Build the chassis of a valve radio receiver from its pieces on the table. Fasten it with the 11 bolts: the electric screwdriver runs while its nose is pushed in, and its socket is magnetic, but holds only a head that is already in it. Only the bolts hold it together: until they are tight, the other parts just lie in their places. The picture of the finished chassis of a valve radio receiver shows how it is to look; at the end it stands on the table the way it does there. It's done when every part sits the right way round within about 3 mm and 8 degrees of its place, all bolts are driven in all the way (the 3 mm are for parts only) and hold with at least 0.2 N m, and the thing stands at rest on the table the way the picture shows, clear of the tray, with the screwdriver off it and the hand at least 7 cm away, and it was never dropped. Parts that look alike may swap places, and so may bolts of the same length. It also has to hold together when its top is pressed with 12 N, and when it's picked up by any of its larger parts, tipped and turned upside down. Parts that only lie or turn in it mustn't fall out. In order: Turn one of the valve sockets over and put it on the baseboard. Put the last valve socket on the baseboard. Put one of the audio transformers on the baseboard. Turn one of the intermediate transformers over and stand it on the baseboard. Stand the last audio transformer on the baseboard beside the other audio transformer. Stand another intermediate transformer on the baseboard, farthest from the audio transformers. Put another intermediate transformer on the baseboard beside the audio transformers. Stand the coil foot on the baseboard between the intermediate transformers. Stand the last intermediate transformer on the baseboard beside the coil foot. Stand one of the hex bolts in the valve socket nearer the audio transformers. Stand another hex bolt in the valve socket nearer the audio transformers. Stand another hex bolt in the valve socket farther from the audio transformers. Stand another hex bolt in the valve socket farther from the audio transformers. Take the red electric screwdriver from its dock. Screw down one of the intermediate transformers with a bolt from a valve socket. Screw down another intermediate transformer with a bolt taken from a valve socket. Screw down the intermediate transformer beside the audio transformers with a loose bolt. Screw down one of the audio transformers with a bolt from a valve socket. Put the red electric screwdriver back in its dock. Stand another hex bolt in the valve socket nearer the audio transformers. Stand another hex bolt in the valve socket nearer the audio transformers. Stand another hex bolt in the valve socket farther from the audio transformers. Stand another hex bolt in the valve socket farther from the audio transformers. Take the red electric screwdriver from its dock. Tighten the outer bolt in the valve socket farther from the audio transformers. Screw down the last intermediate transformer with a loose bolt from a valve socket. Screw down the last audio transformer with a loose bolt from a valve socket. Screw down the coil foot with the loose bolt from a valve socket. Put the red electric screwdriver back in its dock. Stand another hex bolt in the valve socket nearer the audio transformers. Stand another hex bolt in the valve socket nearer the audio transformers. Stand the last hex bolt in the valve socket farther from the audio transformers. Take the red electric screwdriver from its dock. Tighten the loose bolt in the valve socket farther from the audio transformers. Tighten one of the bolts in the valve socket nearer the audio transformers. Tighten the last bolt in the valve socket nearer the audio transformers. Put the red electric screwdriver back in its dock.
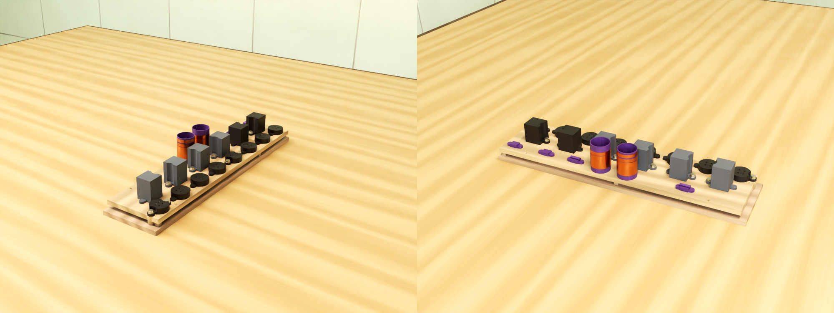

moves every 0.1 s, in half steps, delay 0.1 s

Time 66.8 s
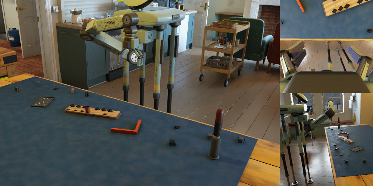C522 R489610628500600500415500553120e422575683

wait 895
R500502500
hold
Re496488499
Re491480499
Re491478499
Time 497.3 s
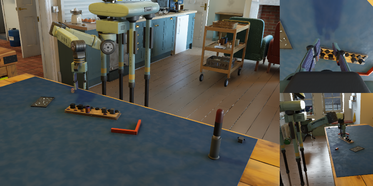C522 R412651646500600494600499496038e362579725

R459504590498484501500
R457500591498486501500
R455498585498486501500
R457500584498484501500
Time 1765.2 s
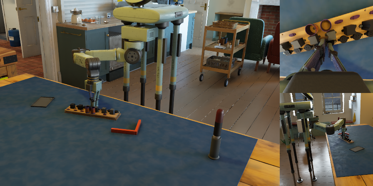C522 R437669616499600497413501550006e402619701

hold
hold
R500502500500500500505
R500502500500500500503
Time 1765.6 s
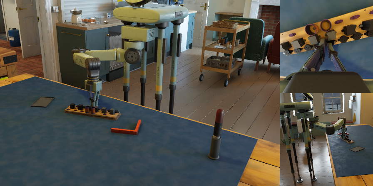C522 R437669616499600497413501550006e402619701

R500500500
hold
hold
R500494500
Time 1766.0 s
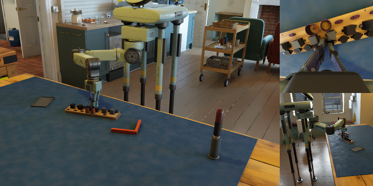C522 R437669616499600497413501550009e402619701

R500488500
R500484500
R500484500
R500488500
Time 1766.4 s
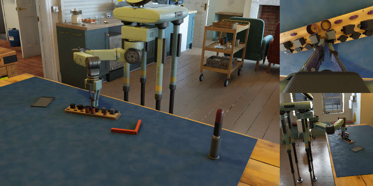C522 R437667616499600497413501550009e402618701

hold
hold
hold
hold
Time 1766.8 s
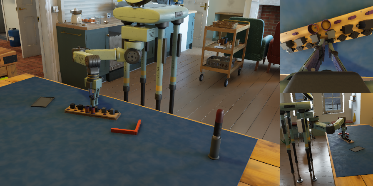C522 R437666616499600497413501550009e402617700

hold
hold
hold
hold
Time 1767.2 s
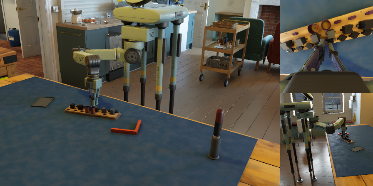C522 R437666616499600497413501550009e402617700

hold
hold
hold
hold
